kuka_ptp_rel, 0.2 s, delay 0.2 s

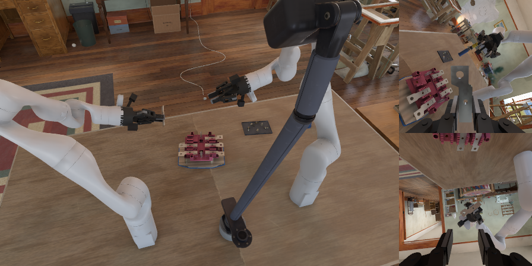R joints 20 29 31 120 -83 92 -40, 428 -50 315, 0 96 -29, -99 4 12, 37. L joints -59 44 -50 117 -43 63 75, 399 198 281, -1 -96 -29, -51 -24 82, 19. Camera -408 223 989, 68 -17 -71, -25 -97 -1

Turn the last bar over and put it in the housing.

R: PTP_REL {A1 -1.74, A2 2.14, A3 -2.02, A4 -0.64, A5 -2.71, A6 3.69, A7 -10.00}
L: PTP_REL {A1 3.65, A2 5.01, A3 -4.64, A4 1.68, A5 -6.67, A6 -5.88, A7 8.88}
L: GRIP(14.0)
